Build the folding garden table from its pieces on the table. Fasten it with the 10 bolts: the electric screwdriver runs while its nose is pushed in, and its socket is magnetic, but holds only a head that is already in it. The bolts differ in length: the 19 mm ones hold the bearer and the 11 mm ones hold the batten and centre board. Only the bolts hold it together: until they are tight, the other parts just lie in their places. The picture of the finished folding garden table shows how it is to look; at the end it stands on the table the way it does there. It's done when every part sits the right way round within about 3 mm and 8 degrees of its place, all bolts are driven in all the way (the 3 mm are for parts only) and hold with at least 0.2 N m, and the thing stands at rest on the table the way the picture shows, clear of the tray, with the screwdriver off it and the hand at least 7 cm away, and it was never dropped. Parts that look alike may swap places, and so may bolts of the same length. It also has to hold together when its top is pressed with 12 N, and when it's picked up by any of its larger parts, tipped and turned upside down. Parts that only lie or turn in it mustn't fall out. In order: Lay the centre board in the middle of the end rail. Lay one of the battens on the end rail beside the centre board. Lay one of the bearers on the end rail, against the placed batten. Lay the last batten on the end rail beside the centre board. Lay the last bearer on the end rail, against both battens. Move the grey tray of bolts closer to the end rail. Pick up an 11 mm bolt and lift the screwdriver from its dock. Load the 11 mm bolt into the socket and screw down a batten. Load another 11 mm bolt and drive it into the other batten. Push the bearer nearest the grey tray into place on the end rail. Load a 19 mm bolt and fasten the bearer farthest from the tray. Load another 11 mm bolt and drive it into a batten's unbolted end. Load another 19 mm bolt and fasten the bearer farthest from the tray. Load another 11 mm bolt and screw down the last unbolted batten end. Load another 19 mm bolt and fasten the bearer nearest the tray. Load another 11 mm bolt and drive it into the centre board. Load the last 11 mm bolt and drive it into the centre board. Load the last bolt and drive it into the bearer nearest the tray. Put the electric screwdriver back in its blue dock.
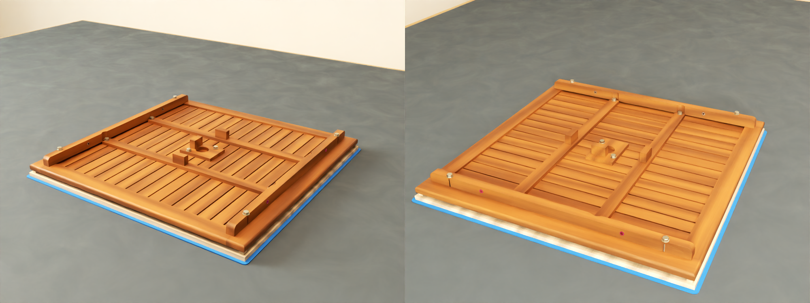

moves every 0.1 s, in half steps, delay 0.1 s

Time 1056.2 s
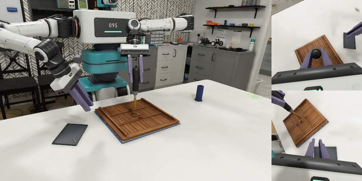C521 R455585422540590520474532409017e359515438 L504568452510588454402502482034e565501510

R455544474499552541500
R455546474496554540500e525494483
R459548474491550536500
R467548474490544532500
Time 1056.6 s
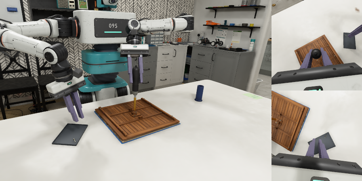C521 R446595416515599507433515427015e364514435 L504568452511588454402502482034e565501510

R473544482492534524500
R483540489495524516500
R489532497496514509500
R495522498
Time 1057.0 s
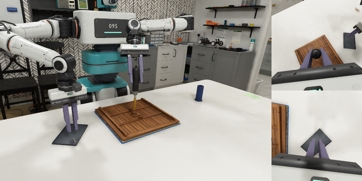C521 R441605412499600500417500444015e370516432 L504568452510588454402502482034e565501510

R500510500
R500504500500500500500
L500498500
hold
hold
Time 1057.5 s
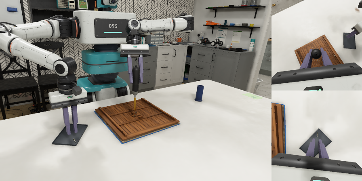C521 R441607411499600499416499445015e371517432 L504568452510588454402502482034e565501510

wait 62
R500500500500500500497
R501504497500500500507
R504510494
R507518492
R508522489
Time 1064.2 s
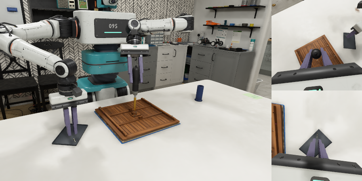C521 R441608411499600499416499445012e371517431 L504568452510588454402502482034e565501510

R505522493
R503518496
R502512499500500500503
hold
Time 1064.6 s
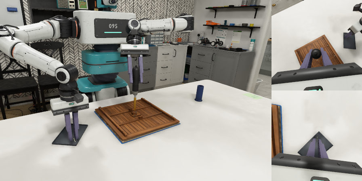C521 R442613409499600499416499445012e374519430 L504568452510588454402502482034e565501510

R500502500500500500496
R500502500500500500485
hold
hold
hold
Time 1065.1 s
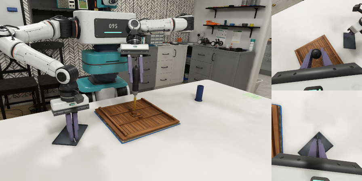C521 R443613409499600500416499445006e374519430 L504568452510588454402502482034e565501510

hold
R498496501
R495492503
R488488506
R479490511
R479500511
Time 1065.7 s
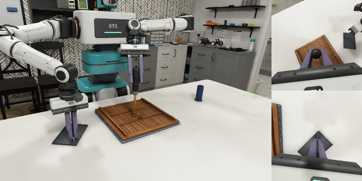C521 R441612410499600499416499445006e372519431 L504568452510588454402502482034e565501510

R485510510
R492512506
R496506502500500500514
R500502500500500500507
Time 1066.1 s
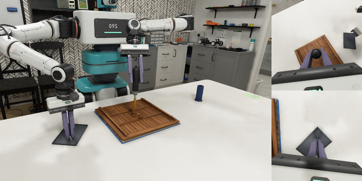C521 R438613412499600500416499445006e369519433 L504568452510588454402502482034e565501510

hold
R500500500
hold
hold
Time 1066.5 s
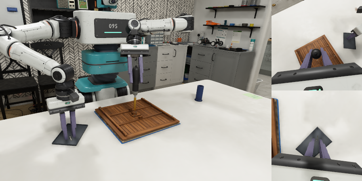C521 R438613412499600499416499445020e369519433 L504568452510588454402502482034e565501510

R500498500
R500488500
R500476500
R500470500
